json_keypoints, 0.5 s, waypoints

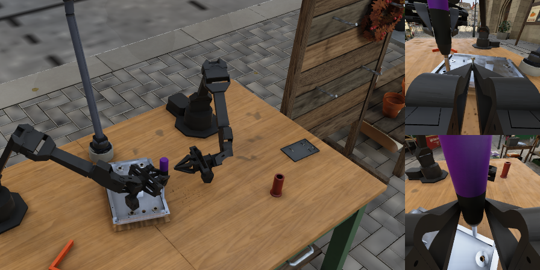R 395 33 933, -7 93 -37, 100 8 1, 31. L 358 120 895, -30 -95 -10, -95 30 0, 2. Camera 1455 -764 2194, -58 52 -63, 63 77 7
{"right": {"points": [402.9, -78.1, 976.8, 369.3, 31.2, 932.6, 420.0, 35.2, 933.0]}, "left": {"points": [394.1, 233.9, 907.0, 348.0, 123.2, 894.9, 368.6, 116.7, 895.0]}}

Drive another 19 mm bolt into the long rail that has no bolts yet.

{"right": {"points": [403.2, -78.8, 978.9, 374.5, 31.1, 935.2, 415.2, 34.3, 935.5]}, "left": {"points": [394.1, 233.7, 907.1, 348.8, 122.8, 895.0, 367.9, 116.8, 895.1]}}
